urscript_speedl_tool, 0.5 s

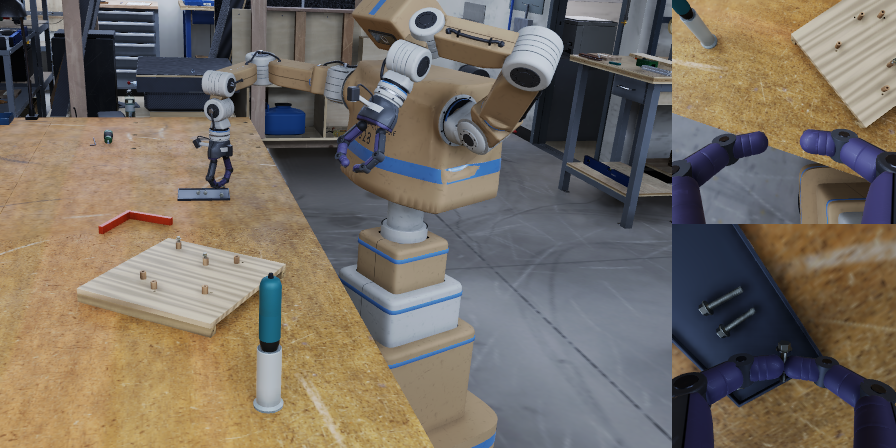R -309 664 2020, 0 100 2, 43 -1 90, 0, tips 0 -8 129, 0 8 129. L 43 383 1309, -44 85 -29, -56 0 83, 23, tips 0 20 130, 0 -19 131. Base. Camera 1440, 2 35 94, 100 -5 0

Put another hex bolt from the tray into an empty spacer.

speedl(in_tool([-0.043, -0.063, -0.008, -0.17, 0.22, 0.92]), a=5) # right
rq_move(255) # right
set_thumb([0.000, 0.000, 0.000]) # right
set_index([0.000, 0.000, 0.000]) # right
speedl(in_tool([0.001, -0.001, 0.002, 0.00, 0.00, 0.00]), a=5) # left
rq_move(209) # left
set_thumb([0.000, 0.000, 0.000]) # left
set_index([0.000, 0.000, 0.000]) # left
set_base([0.000, 0.000, 0.000])
